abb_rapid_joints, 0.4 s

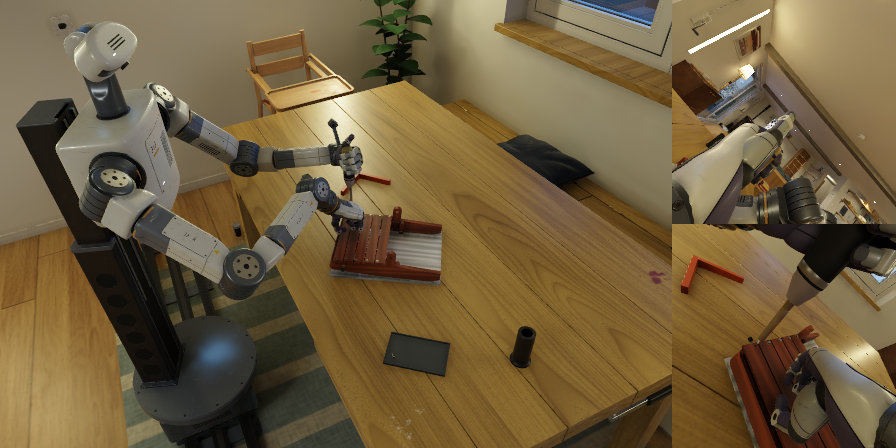R joints 55 20 -68 89 33 -68 43, 604 -4 67, 0 0 -100, 93 36 0, 6, tips 18 31 107, 18 62 107, 6 43 74, -10 40 66, -21 40 59. L joints 37 14 -21 65 136 -71 -8, 583 41 286, -53 -82 24, -83 44 -34, 0, tips 69 -93 80, 22 -49 86, 5 -41 80, -11 -41 78, -29 -44 74. Torso joints 680. Base. Camera 565 -1159 1037, 0 78 -63, 100 -6 -7
T_ROB_R: MoveAbsJ [55.0,20.3,-68.4,88.8,33.0,-67.9,42.7], vmax, fine, tool0;
T_ROB_R: g_MoveTo 6.5;
T_ROB_R: Set_thumb [17.8,31.5,106.7];
T_ROB_R: Set_index [17.9,62.4,107.5];
T_ROB_R: Set_middle [6.2,43.5,73.8];
T_ROB_R: Set_ring [-9.8,40.4,65.8];
T_ROB_R: Set_little [-21.2,39.5,59.0];
T_ROB_L: MoveAbsJ [37.4,14.1,-21.0,65.2,135.7,-71.0,-7.9], vmax, fine, tool0;
T_ROB_L: g_MoveTo 0.0;
T_ROB_L: Set_thumb [68.6,-93.3,79.8];
T_ROB_L: Set_index [21.9,-48.5,85.5];
T_ROB_L: Set_middle [4.8,-40.9,79.6];
T_ROB_L: Set_ring [-11.0,-40.6,77.6];
T_ROB_L: Set_little [-28.8,-44.4,73.7];
Set_torso [679.8];
Set_base [0.0,0.0,0.0];

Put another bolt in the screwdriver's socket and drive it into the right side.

T_ROB_R: MoveAbsJ [55.0,20.3,-68.4,88.9,33.0,-67.9,42.7], vmax, fine, tool0;
T_ROB_R: g_MoveTo 6.8;
T_ROB_R: Set_index [17.5,62.6,107.3];
T_ROB_R: Set_middle [6.1,43.7,73.7];
T_ROB_R: Set_ring [-9.9,40.3,65.6];
T_ROB_R: Set_little [-21.7,39.7,58.2];
T_ROB_L: MoveAbsJ [37.2,14.1,-21.0,64.9,135.5,-71.4,-8.5], vmax, fine, tool0;
T_ROB_L: Set_thumb [64.7,-95.4,80.1];
T_ROB_L: Set_index [21.8,-47.3,83.1];
T_ROB_L: Set_middle [4.8,-41.5,74.2];
T_ROB_L: Set_ring [-11.1,-40.8,74.3];
T_ROB_L: Set_little [-28.8,-44.1,72.3];
Set_base [0.0,-0.1,0.0];
